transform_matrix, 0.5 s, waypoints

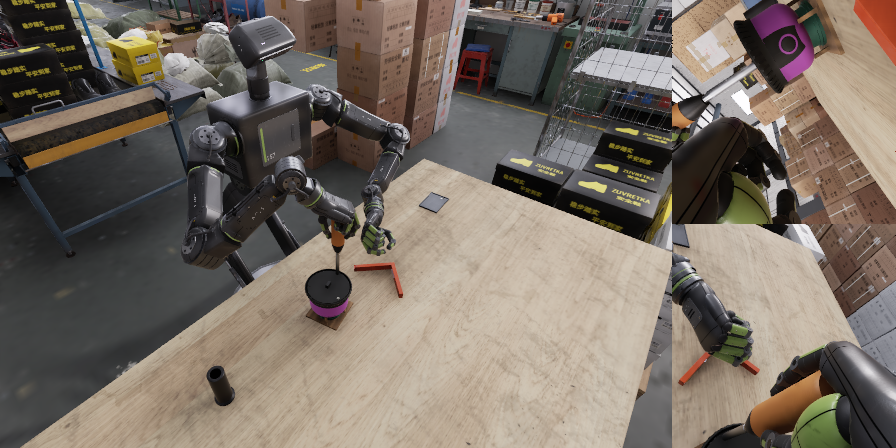R 474 -145 264, -1 2 -100, 64 77 1, 28, tips 15 24 124, 24 67 125, 7 67 125, -10 43 56, -21 41 51. L 540 1 138, 97 -17 -14, 17 98 -2, 2, tips 17 -35 106, 18 -60 108, 6 -44 74, -10 -40 66, -21 -39 59. Base. Camera 950 -672 884, -52 57 -64, 74 67 -1
right matrix: -0.765 0.643 -0.010 0.474 0.643 0.765 0.018 -0.145 0.019 0.007 -1.000 0.264; gripper: 0.028; thumb: 0.015 0.024 0.124; index: 0.024 0.067 0.125; middle: 0.007 0.067 0.125; ring: -0.010 0.043 0.056; little: -0.021 0.041 0.051
left matrix: -0.142 0.174 0.974 0.540 0.007 0.985 -0.175 0.001 -0.990 -0.018 -0.141 0.138; gripper: 0.002; thumb: 0.017 -0.035 0.106; index: 0.018 -0.060 0.108; middle: 0.006 -0.044 0.074; ring: -0.010 -0.040 0.066; little: -0.021 -0.039 0.059
base: 0.000 0.000 0.000

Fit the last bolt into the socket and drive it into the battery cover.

right matrix: -0.766 0.643 -0.008 0.475 0.629 0.752 0.198 -0.173 0.133 0.147 -0.980 0.263; gripper: 0.014; thumb: 0.017 0.045 0.118; index: 0.022 0.057 0.122; middle: 0.006 0.058 0.122; little: -0.021 0.041 0.052
left matrix: -0.142 0.174 0.974 0.540 0.006 0.985 -0.175 0.001 -0.990 -0.019 -0.141 0.138; middle: 0.006 -0.044 0.073
